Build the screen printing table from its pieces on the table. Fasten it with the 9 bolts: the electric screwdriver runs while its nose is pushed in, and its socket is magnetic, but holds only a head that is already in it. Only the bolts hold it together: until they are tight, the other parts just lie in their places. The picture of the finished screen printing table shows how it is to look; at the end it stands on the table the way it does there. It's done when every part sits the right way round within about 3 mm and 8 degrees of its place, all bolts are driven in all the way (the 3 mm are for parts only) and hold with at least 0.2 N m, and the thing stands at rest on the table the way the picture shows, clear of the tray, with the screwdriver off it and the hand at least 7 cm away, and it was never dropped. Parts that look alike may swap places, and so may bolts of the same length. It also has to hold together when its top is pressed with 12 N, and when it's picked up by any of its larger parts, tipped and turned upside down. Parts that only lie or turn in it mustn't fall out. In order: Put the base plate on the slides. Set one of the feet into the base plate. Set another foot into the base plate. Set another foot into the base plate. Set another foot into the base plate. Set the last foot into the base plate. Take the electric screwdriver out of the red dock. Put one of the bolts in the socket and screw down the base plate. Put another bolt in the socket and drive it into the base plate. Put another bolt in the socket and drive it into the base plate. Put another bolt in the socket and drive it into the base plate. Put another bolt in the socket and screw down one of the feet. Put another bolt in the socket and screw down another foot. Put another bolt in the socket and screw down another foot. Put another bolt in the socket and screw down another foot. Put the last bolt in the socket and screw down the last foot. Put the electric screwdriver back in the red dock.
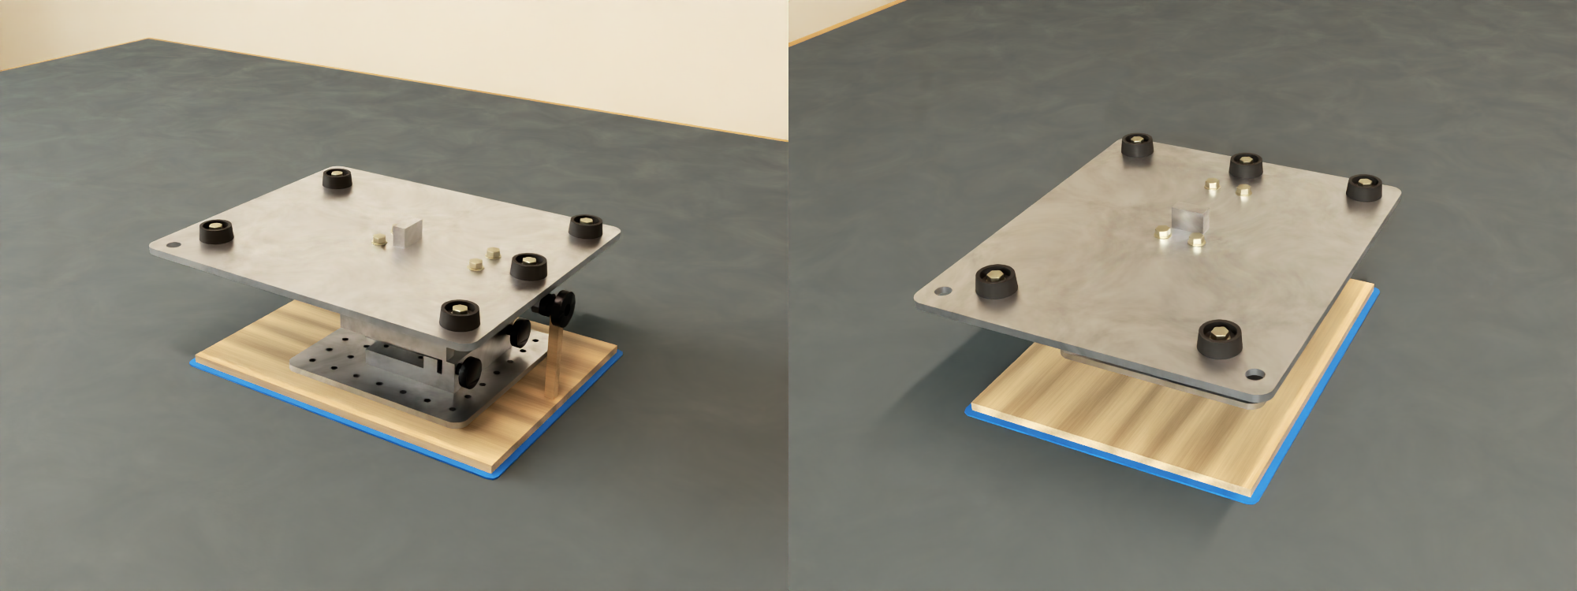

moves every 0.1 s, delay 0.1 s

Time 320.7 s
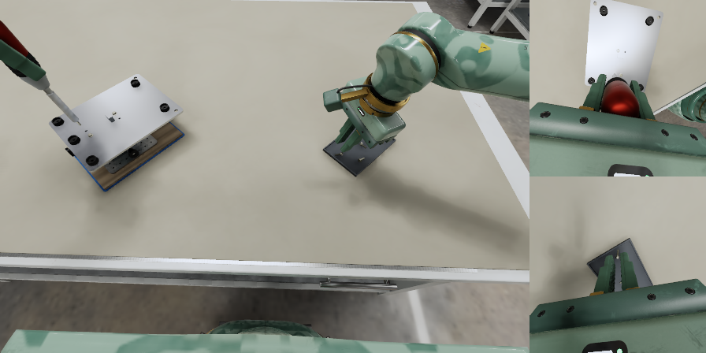C559 R537609329491599507451489586011e607541290 L409563337522595520565501424036e365529264

R532508498497492485500
R519504499498495491500
R508501499
hold
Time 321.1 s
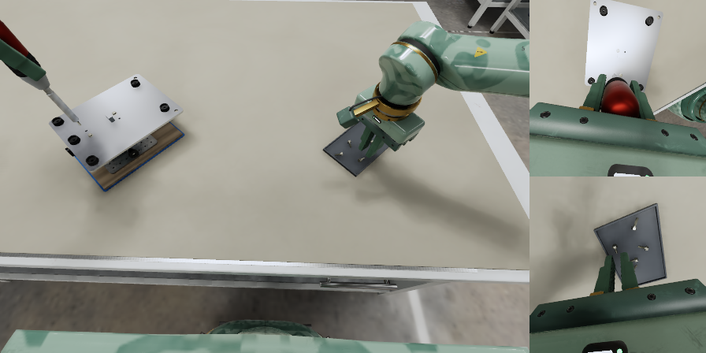C559 R550612328508600503441502581011e607537291 L409563337522595520565501424036e365529264

hold
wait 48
R501502500500500500497 L500501499
R502507500 L500505499
R502511500 L501508499
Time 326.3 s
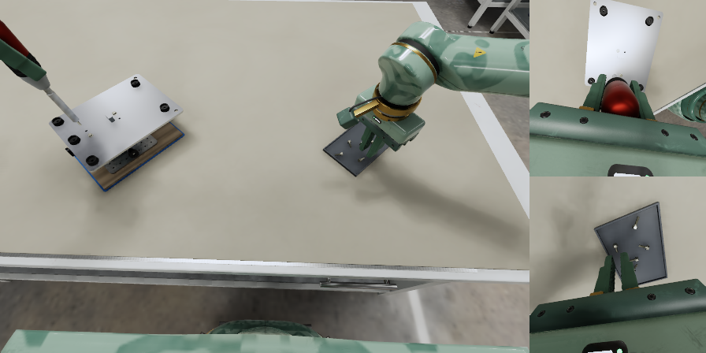C559 R551613328509600503441503581005e607537291 L409564337522595520565501424036e365530264

R501511499 L501508498
R501509499 L500506498
R501505500 L499503499
R500502500 L500502499
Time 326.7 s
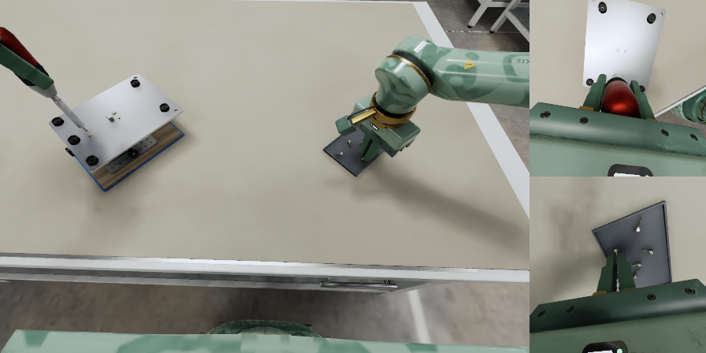C559 R551618328509600503441503581005e607539291 L409568336522595520565501424036e365531263

R499501499
R498500497
R496499496
R495499497
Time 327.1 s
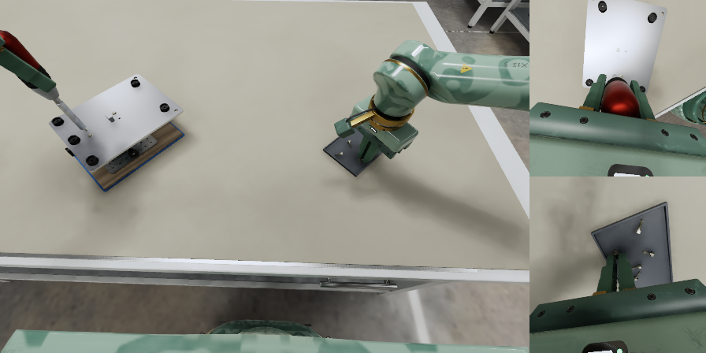C559 R551618328509600503441503581005e607540291 L409569336522595520565501424036e365531263

R497500498
R499502498
R499502498
R499501499
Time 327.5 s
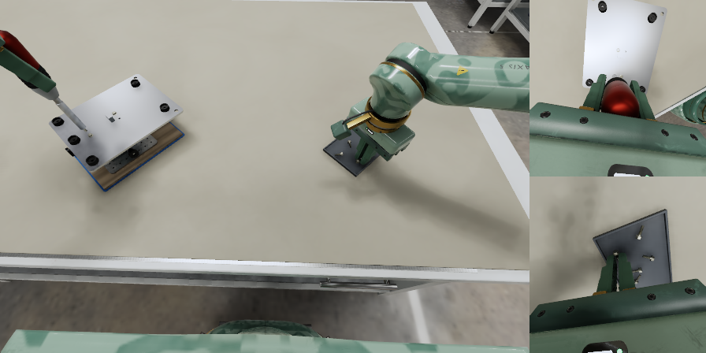C559 R549619327509600503441503581005e606540291 L409568336523595520565501424036e365531263

R500500499
R501500499500500500495
hold
hold
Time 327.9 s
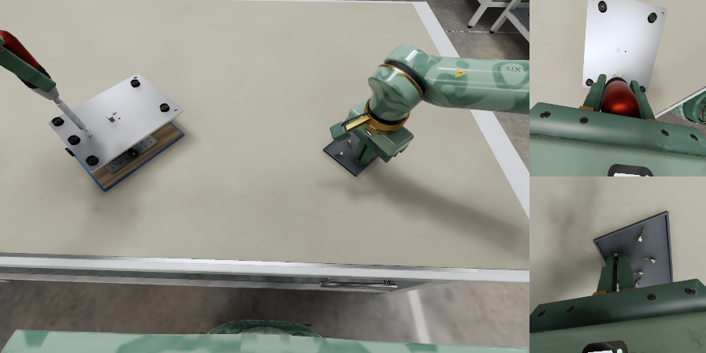C559 R549619327509600503441503581003e606541291 L409568336522595520565501424036e365531263

hold
hold
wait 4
Le501518506
Re500497502
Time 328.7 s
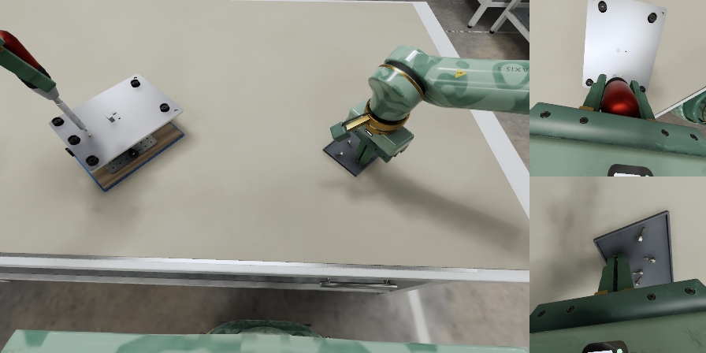C559 R549619327509600503441503581003e606540291 L409568336522595520565501424036e365531263

hold
L500496499
hold
hold
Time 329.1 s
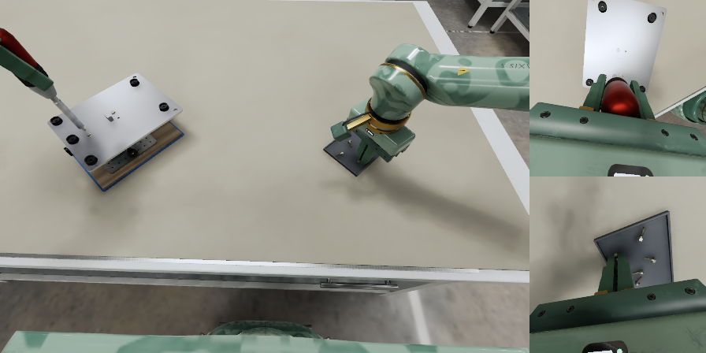C559 R549619326509600503441503581003e606539292 L409567336522595520565501424036e365534264

hold
hold
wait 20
R499494499 L500501499
R498487499 L500503499
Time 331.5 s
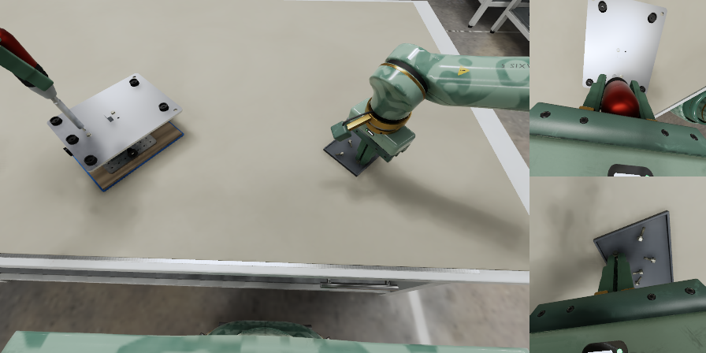C559 R549619326509600503441503581003e606539291 L409567336522595520565501424036e365534263

R491484500501502503500 L500505499
R482484500502504507500 L500505499
R473486501503506511500 L500505499
R467489502503508514500 L500505499
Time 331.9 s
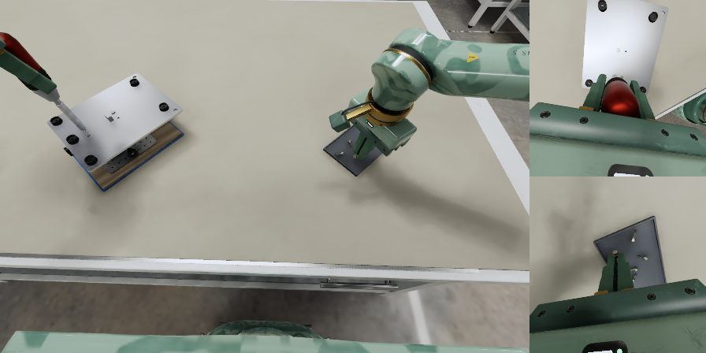C559 R545612327504600505444499583003e606537292 L409569336522595520565501424036e365535263

R463490503502509515500 L500505499
R462489503502509516500
R462488503502508516500
R462488503502508516500 L500504500
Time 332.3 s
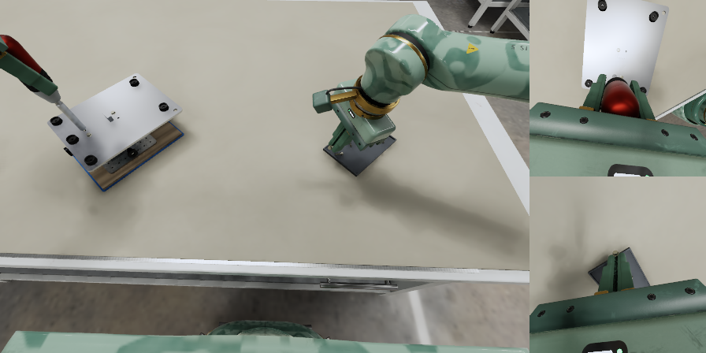C559 R528607328484598509457485589003e604541292 L409570336522595521565501424036e364535263

R462489503501509516500
R463489503500508516500 L500504499
R463488503500508517500 L500504499
R463487503500508517500
